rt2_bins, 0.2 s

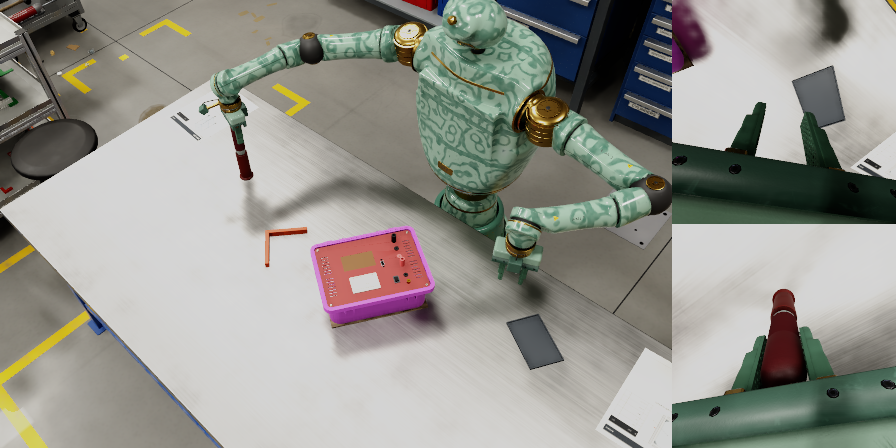R 539 -550 182, 0 -1 -100, -22 -97 0, 35. L 344 403 201, 0 0 -100, -50 87 0, 40. Base. Camera 1219 861 1521, -38 -52 -76, -76 65 -6

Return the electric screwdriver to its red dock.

0 128 128 128 128 128 128 203 128 128 128 128 128 128 163 128 128 128
